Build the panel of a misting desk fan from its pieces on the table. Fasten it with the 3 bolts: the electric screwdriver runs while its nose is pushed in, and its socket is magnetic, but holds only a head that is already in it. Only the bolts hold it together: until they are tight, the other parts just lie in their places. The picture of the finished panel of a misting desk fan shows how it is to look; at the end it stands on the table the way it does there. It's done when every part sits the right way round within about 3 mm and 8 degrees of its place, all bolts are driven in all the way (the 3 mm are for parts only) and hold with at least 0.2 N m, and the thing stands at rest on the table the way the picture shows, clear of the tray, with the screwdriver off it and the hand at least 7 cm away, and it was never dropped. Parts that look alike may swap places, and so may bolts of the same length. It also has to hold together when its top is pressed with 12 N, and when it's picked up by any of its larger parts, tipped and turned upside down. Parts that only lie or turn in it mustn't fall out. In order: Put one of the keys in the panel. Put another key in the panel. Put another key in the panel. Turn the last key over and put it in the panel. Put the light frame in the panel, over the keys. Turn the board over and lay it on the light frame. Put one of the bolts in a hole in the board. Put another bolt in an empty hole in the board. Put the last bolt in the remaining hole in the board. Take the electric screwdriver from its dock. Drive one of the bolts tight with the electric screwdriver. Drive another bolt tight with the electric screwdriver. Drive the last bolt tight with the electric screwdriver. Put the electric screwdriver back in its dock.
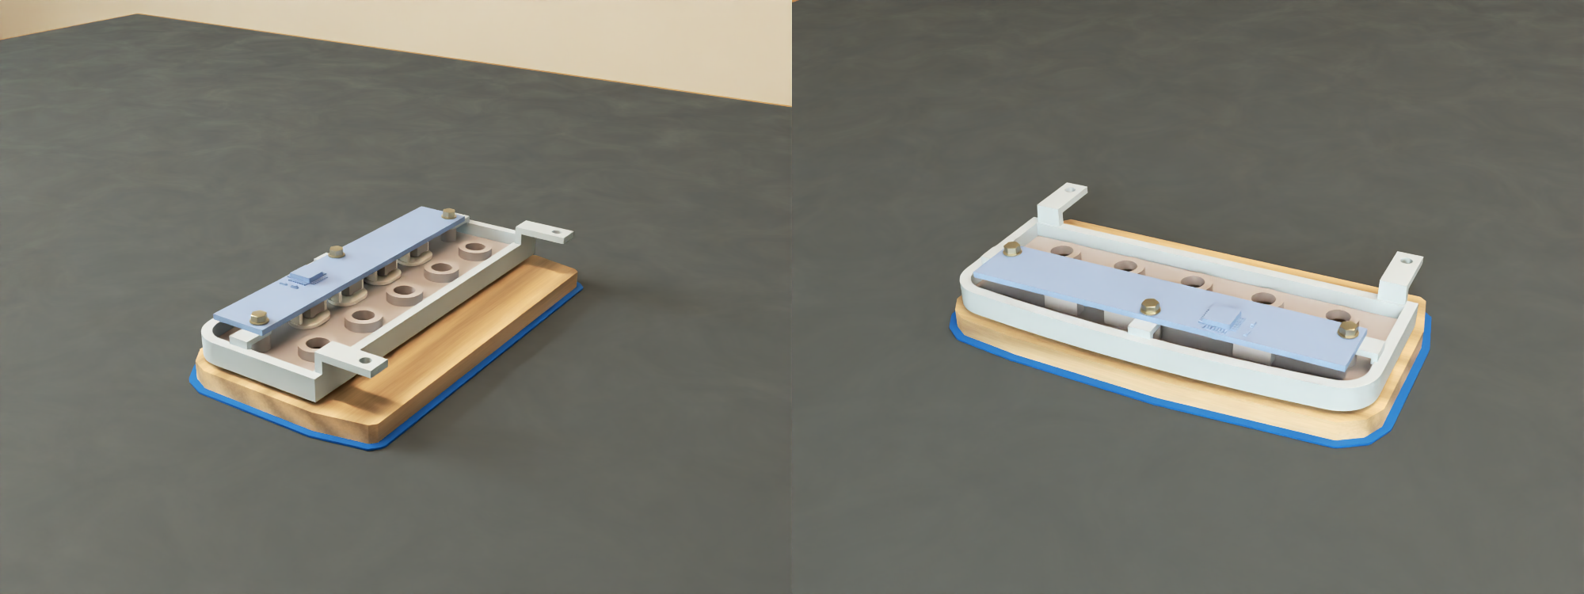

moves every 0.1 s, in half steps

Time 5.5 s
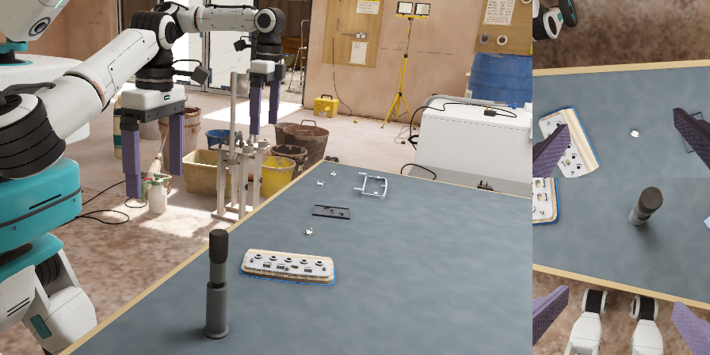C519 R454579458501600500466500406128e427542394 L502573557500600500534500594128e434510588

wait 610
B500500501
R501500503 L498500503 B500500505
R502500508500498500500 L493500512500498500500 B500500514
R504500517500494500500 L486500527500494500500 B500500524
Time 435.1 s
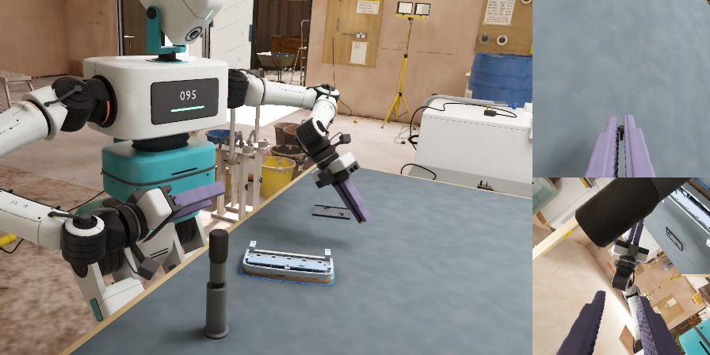C519 R481585465565498576447571547039e365571434 L571624533560576476542444429008e549563621

L468490423519534458500e525524403
L460490428521532459500
L454490434520528461500e515498382
L451492439522526462500e510460358
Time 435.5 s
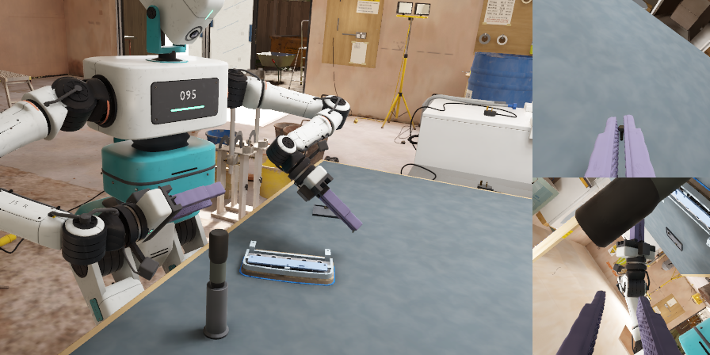C519 R481585465565499576447571547039e366571434 L562622517575559470506449414008e554567597

Re500502500 L449488435525524459500e493452338
L445488433527520456500e469474335
L439494431527520456500e446486337
L440504434528518459500e428488347
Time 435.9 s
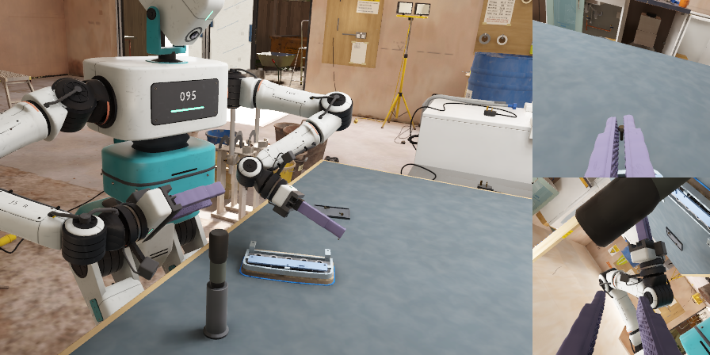C519 R481585465565498576447571547039e365571434 L550620502586538465476470408008e548560562

L455520451522512469500e431496384
L473538471514506481500
L487542487507504493500
L494534494
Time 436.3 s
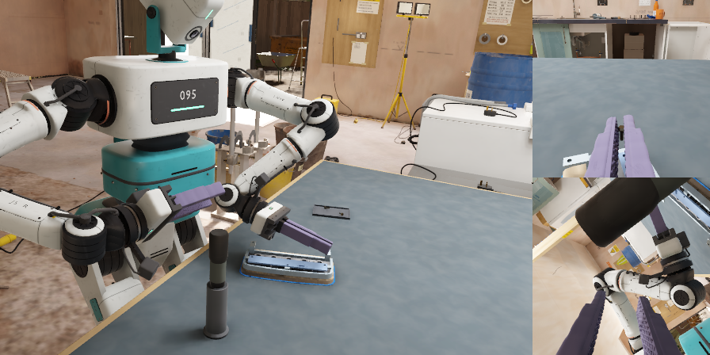C519 R481585465565498576447571547039e366571434 L544626494590527464467486407008e537563544

L499518497
hold
L500500500500500500500
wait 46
L500502500
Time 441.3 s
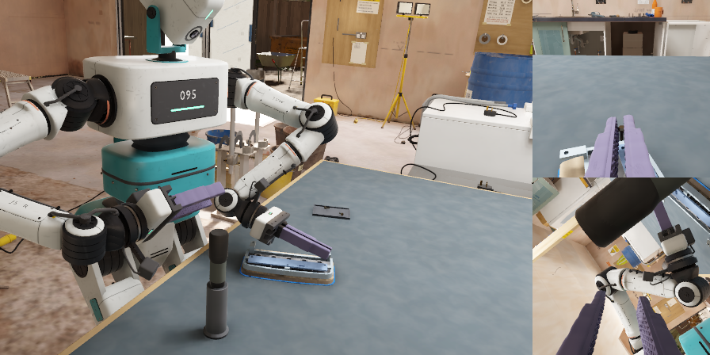C519 R481585465565498576447571547039e366571434 L544629494589527464467486407008e536564544

L500510500
L498516499
L498514499
L499510502
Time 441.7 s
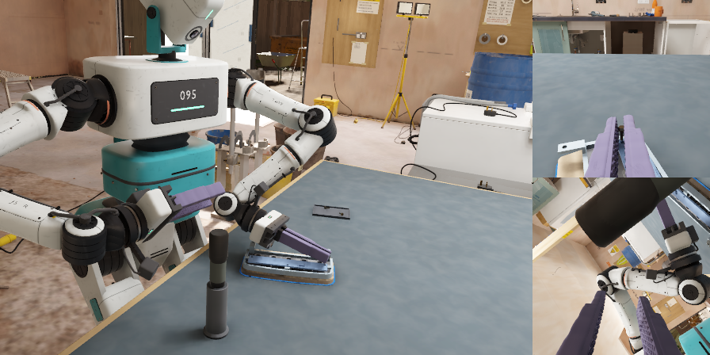C519 R481585465565498576447571547039e366571434 L543631494589527464467486407008e536566544

L499506502
L500502500
hold
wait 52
L500502500
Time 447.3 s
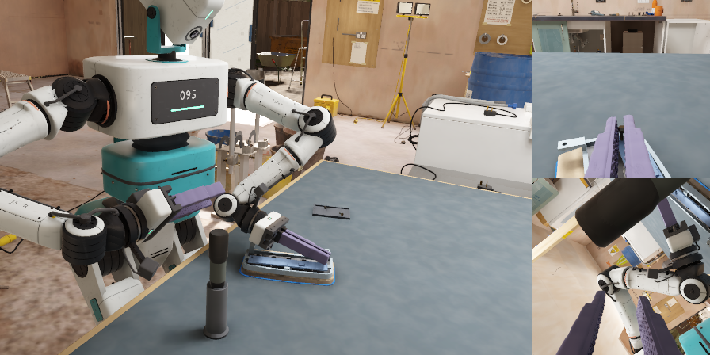C519 R481585465565498576447571547039e366571434 L543632494589527464467486407008e535567544

L501502498
L499502497500500500514
L498502499500500500507
hold
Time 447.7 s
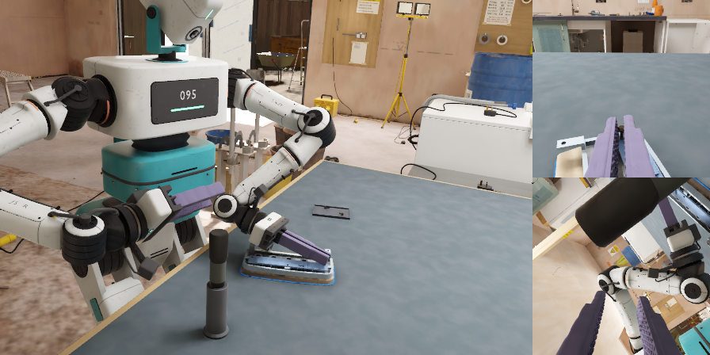C519 R481585465565498576447571547039e366571434 L543632494589527464467486407008e535567544

L500500500
hold
hold
hold
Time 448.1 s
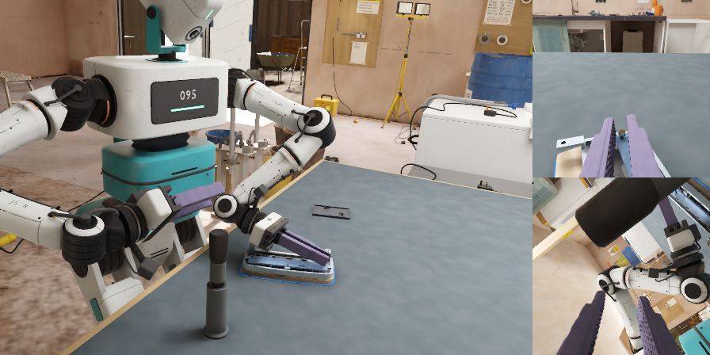C519 R481585465565498576447571547039e366571434 L543632494589527464467486407015e535567544

hold
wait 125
L500494500
L501476498
L507460507507502500500
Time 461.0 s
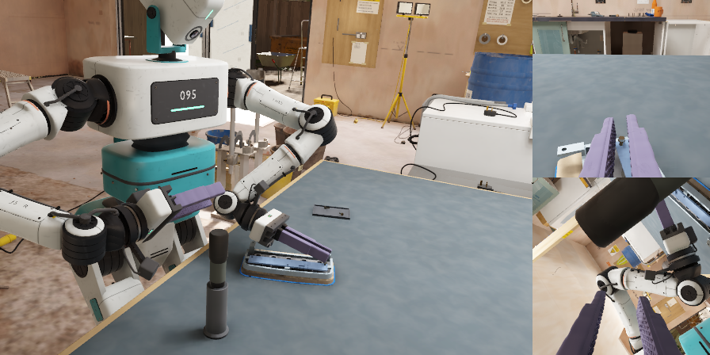C519 R481585465565498576447571547039e366571434 L544629494589527464466487407015e536565544

L520452524522504502500e527432524
Re500502500 L533458542536510506500
L542482554549514509500e542412561
L548504563555518510500
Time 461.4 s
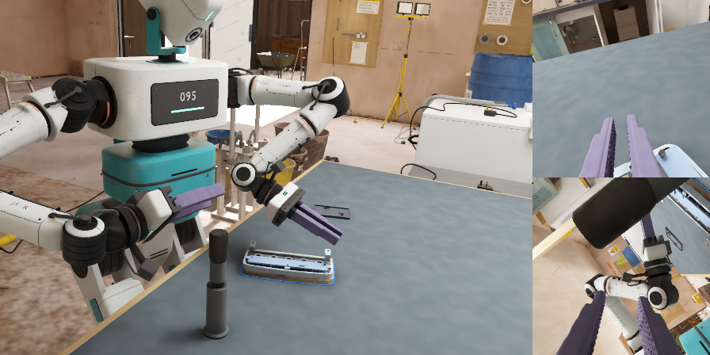C519 R481585465565498576447571547039e365571434 L551622503584542467458513410015e544549553

L551506565555520510500
L549510568555524510500
L547508569554526512500e527452616
L544508570551528513500e528482637
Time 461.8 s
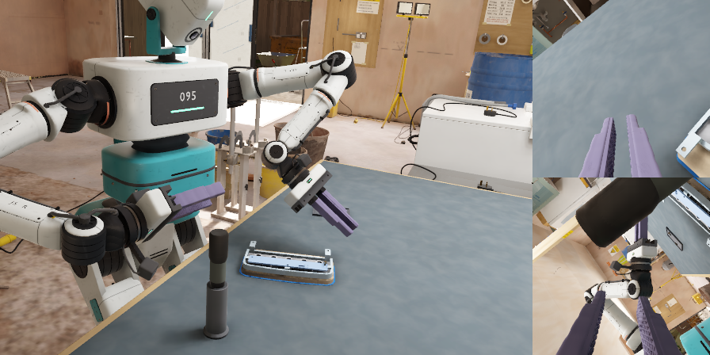C519 R480585465565498576447571547039e365571434 L562624519574562473440542432015e550534575

L538508571550532515500e519498644
L533508572550534515500e505508640
L526504572547536515500e493516632
L518504573544538516500e484526624
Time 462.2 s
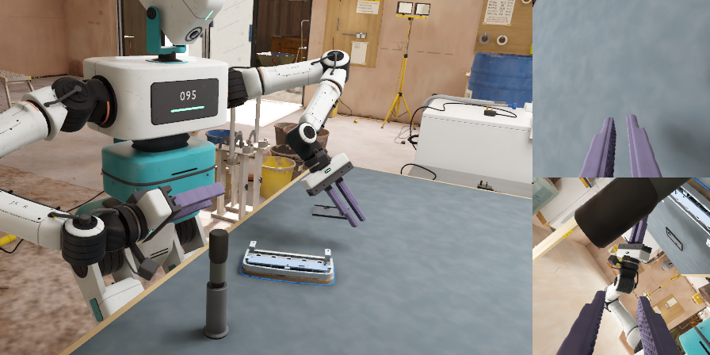C519 R481585465565498576447571547039e365571434 L568625535559578481421552468015e552535606

L514504572542540516500e477534613
L506508574541542518500e472542598
L498506574539544520500e469542587
L492506577537544520500e468542574
